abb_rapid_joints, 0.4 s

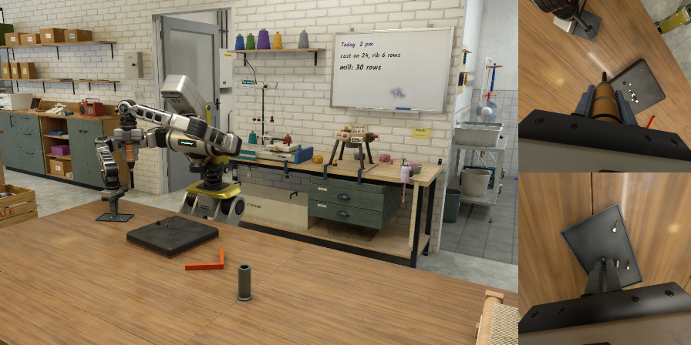R joints 83 47 -100 107 81 -77 137, 417 -188 21, 1 0 -100, 97 26 1, 8. L joints 112 8 -84 69 108 -105 99, 459 1 316, 0 0 -100, -55 83 0, 35. Torso joints 336. Base. Camera 1606 1366 666, -82 -52 -24, -54 84 0
T_ROB_R: MoveAbsJ [82.9,46.8,-100.4,107.0,80.6,-76.6,136.7], vmax, fine, tool0;
T_ROB_R: g_MoveTo 8.4;
T_ROB_L: MoveAbsJ [112.0,7.8,-84.3,69.4,107.8,-105.3,98.7], vmax, fine, tool0;
T_ROB_L: g_MoveTo 35.3;
Set_torso [336.0];
Set_base [0.0,0.0,0.0];

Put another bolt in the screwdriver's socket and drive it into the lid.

T_ROB_R: MoveAbsJ [81.9,46.5,-100.7,106.3,79.7,-75.8,136.3], vmax, fine, tool0;
T_ROB_R: g_MoveTo 9.2;
T_ROB_L: MoveAbsJ [112.1,7.7,-84.3,69.2,107.8,-105.4,98.7], vmax, fine, tool0;
T_ROB_L: g_MoveTo 25.3;
